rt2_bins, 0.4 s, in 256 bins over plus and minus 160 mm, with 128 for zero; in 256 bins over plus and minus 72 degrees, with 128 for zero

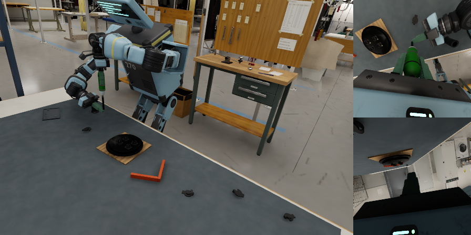R 438 73 874, -23 90 -38, -97 -25 0, 0. L 436 86 1052, -1 0 -100, -50 -86 0, 33. Base. Camera 1107 1060 1466, -73 -50 -47, -61 79 10

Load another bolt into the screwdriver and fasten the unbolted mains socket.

0 128 128 128 128 128 128 255 128 128 128 128 128 128 255 128 128 128
